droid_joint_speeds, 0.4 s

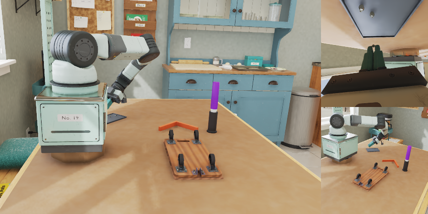R joints -41 88 56 77 -34 84 -139, 65 377 56, -53 -55 -65, 79 -60 -13, 6. Camera 144 -1026 453, 14 95 -26, 99 -14 4

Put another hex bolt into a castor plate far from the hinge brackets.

[0.58, -0.28, 0.03, 0.37, -0.10, -0.29, -0.14, 1.00]
